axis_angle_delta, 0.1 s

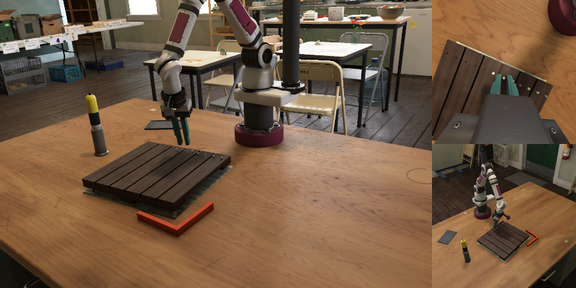R 296 -78 83, -25 -12 -96, -45 89 0, 12. Camera 1049 673 506, -71 -59 -38, -62 78 -7

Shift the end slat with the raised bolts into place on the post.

position: 0.4 0.1 -0.3; rotation: 0.10 -0.27 -0.96 9.9
